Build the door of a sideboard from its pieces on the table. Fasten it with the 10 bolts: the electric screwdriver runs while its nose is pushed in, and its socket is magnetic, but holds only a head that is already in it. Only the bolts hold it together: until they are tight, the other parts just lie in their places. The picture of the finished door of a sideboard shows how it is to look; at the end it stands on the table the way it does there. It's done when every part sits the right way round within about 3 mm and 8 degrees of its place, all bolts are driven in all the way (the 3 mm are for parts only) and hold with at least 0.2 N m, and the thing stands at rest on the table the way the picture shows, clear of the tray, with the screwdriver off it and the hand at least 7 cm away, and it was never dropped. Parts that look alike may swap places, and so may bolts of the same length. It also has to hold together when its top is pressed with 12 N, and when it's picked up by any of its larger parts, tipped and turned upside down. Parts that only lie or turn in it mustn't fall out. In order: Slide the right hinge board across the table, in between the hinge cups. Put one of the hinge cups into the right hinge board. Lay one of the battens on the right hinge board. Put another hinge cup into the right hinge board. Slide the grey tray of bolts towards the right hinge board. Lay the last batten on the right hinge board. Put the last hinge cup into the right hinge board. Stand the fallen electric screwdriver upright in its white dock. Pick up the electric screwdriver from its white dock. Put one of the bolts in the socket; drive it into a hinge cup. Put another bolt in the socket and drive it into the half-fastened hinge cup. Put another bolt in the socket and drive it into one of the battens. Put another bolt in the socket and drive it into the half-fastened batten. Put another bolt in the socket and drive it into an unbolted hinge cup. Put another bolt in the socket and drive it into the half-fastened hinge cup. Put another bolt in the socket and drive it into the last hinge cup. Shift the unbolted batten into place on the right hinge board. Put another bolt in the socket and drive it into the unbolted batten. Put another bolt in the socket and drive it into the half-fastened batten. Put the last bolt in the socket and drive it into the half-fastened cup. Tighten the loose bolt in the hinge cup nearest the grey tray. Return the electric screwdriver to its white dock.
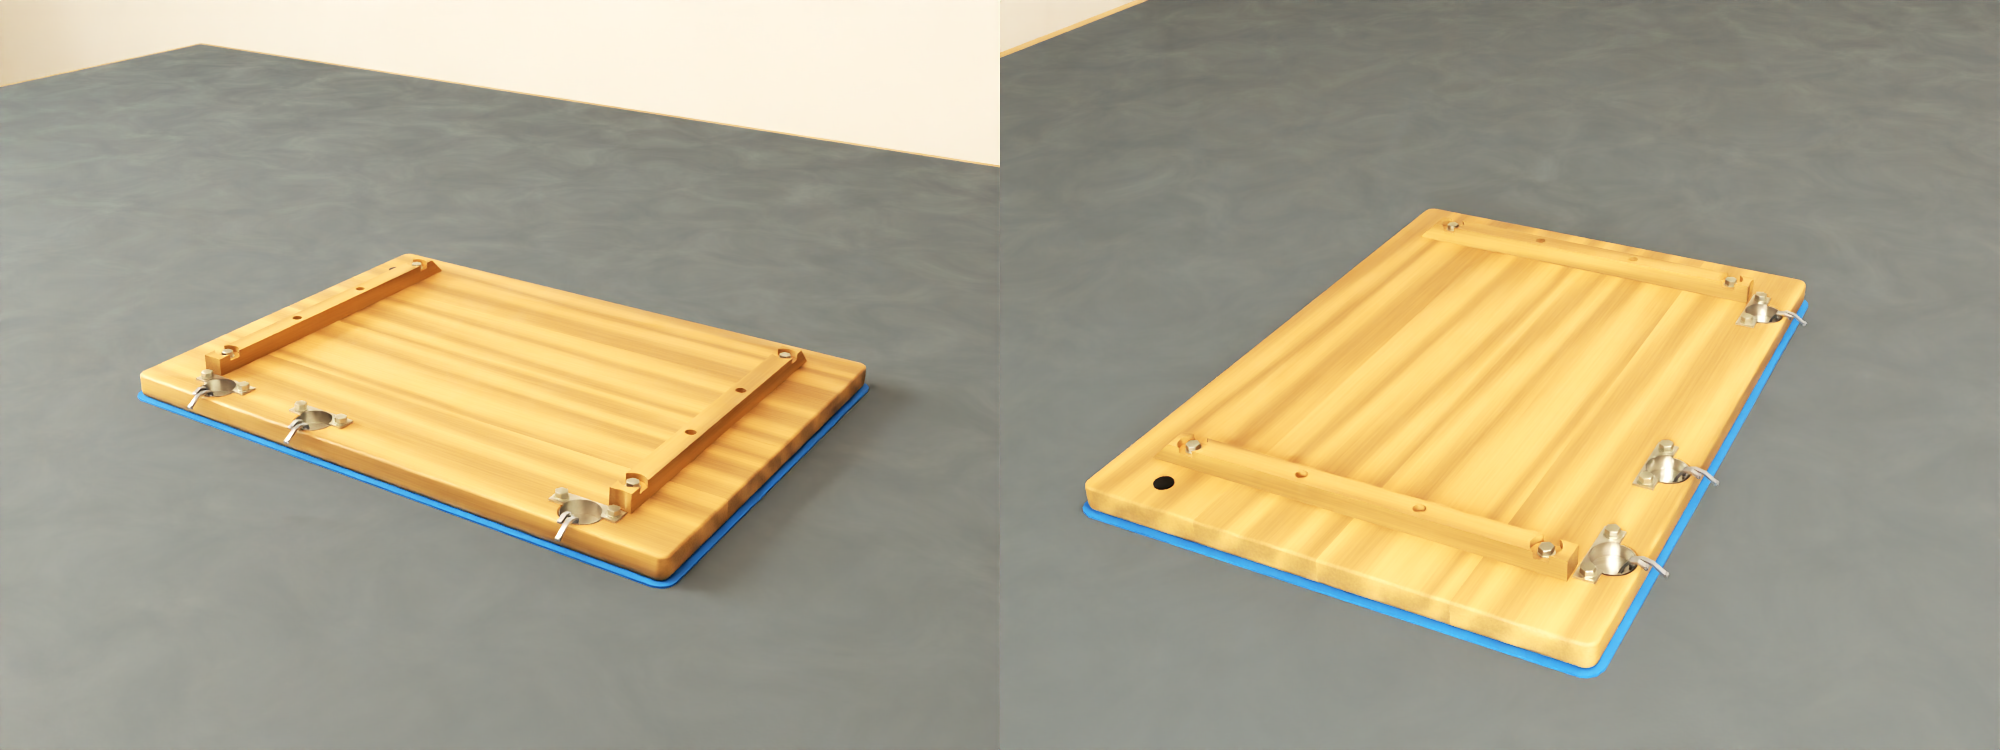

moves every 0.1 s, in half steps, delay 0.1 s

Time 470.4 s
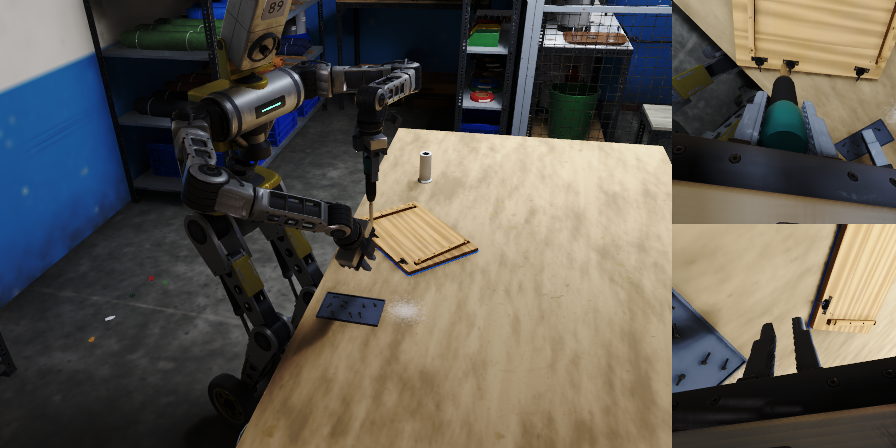C531 R516708546531586540550450570024e434632516 L521676605501600501534500406036e551629670

R491506468491546535500
R489506467488546532506
R491508465486548531500e534464516
R491508465486548528500
R489510467485548524500e528488514
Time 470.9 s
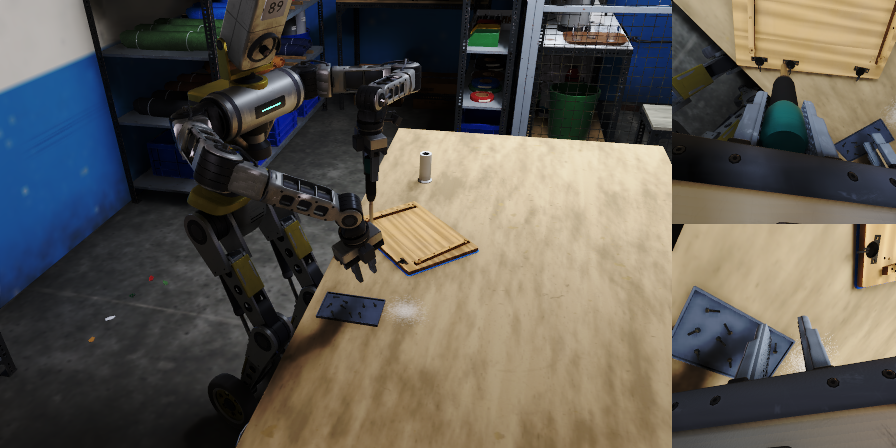C531 R514710538517596521585475546030e441625519 L521676605501600500534500406036e551629670

R491512468483546522500
R493514472484540518500e523508510
R494516476487534515500e516518506
R495522485491524511500
R497522492495514506500
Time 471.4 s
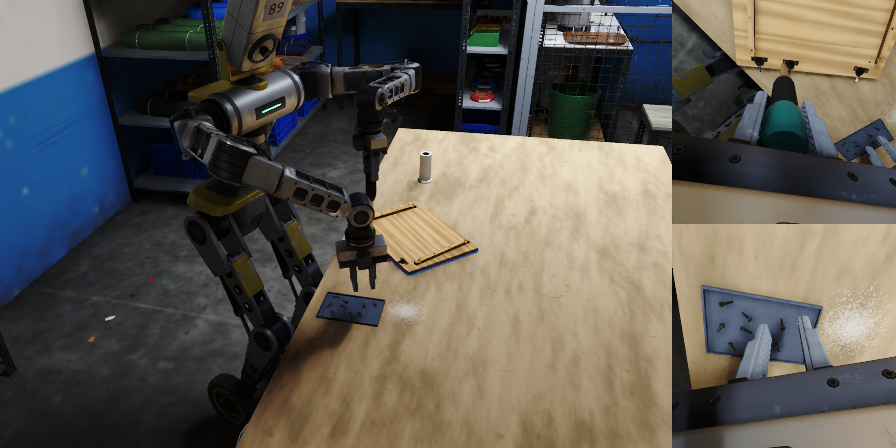C531 R512713529503600503599497510030e447624522 L521676605501600500534500406036e551629670

R498516496496508502500
R498512499
R499508502
hold
R500500500
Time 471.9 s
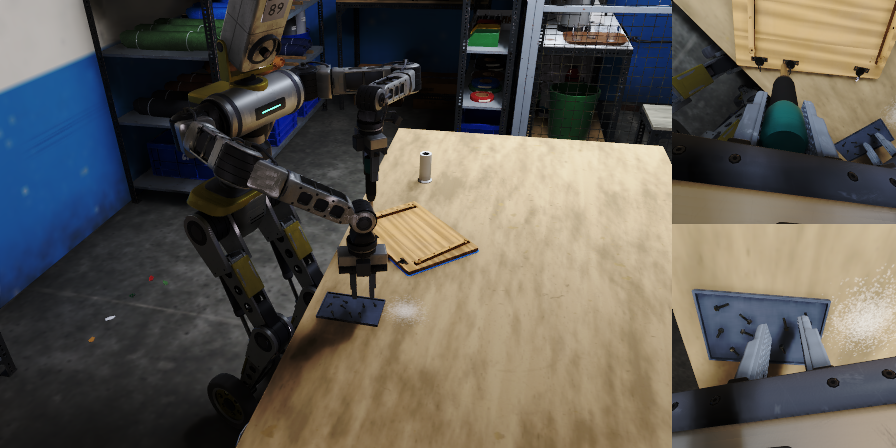C531 R512717528501600500600499503030e449626523 L521676605501600500534500406036e551629670

hold
hold
hold
hold
hold
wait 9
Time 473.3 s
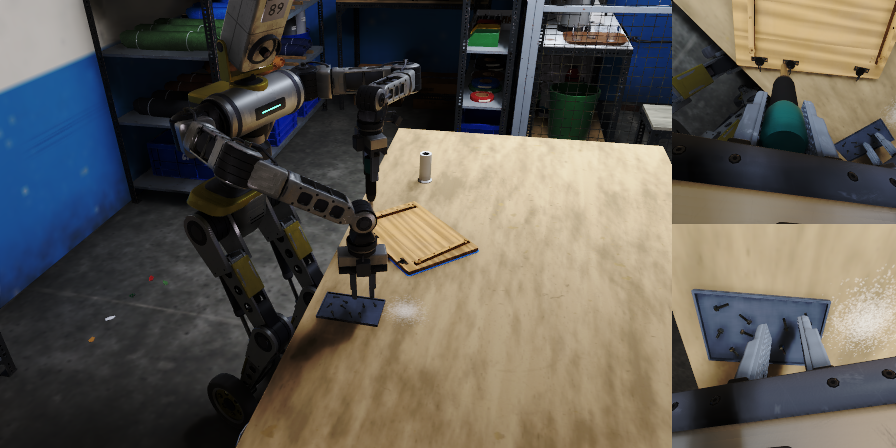C531 R512717528501600500600499503030e449626523 L521676605501600500534500406036e551629670

hold
hold
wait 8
R500500500502500501492
R500506500502498501500 L502500501
R500512500499498502488 L502504501
